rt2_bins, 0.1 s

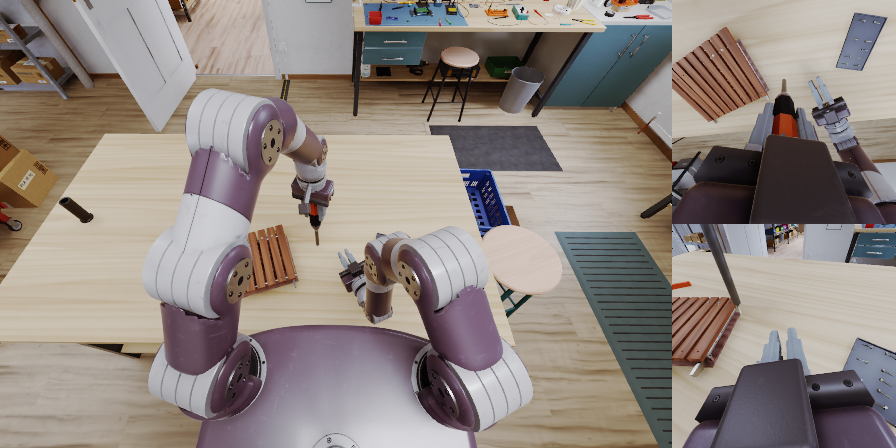R 441 -15 869, 87 40 -29, 45 -88 13, 12. L 468 70 1063, -1 1 -100, -30 -95 0, 31. Base. Camera 13 2 1696, 55 1 -83, 2 -100 0

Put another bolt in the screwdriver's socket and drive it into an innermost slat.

0 137 115 122 109 140 125 222 137 142 123 128 128 144 255 128 128 128
